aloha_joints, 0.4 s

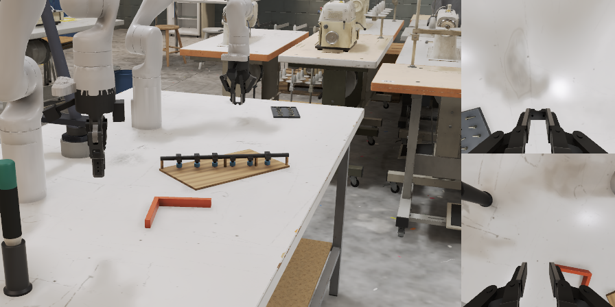R joints 3 15 37 121 -12 48 68, 349 -481 931, 0 -1 -100, -45 89 -1, 34. L joints -83 41 -55 125 53 42 78, 298 567 831, 0 1 -100, -100 -6 0, 23. Camera 946 -1486 1326, -30 90 -31, 95 32 1
[-1.448, 0.709, -0.956, 2.174, 0.918, 0.736, 1.370, 0.26, 0.052, 0.254, 0.651, 2.115, -0.206, 0.830, 1.192, 0.40]

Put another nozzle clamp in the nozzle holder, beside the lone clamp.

[-1.251, 0.669, -1.031, 2.231, 0.894, 0.743, 1.294, 0.14, 0.051, 0.254, 0.651, 2.115, -0.207, 0.830, 1.194, 0.40]
